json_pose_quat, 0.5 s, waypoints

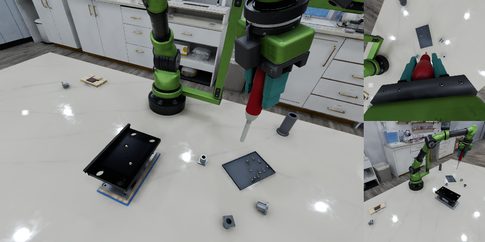R 291 332 332, -26 21 -94, 72 69 -5, 38. Camera 607 294 500, -70 -25 -67, -38 92 6
{"arm": {"position": [0.291, 0.332, 0.332], "rotation": [0.163, -0.389, -0.906, -0.045], "gripper": 0.038}}

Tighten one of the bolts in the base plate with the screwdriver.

{"arm": {"position": [0.373, 0.169, 0.307], "rotation": [0.121, -0.552, -0.822, -0.066], "gripper": 0.000}}
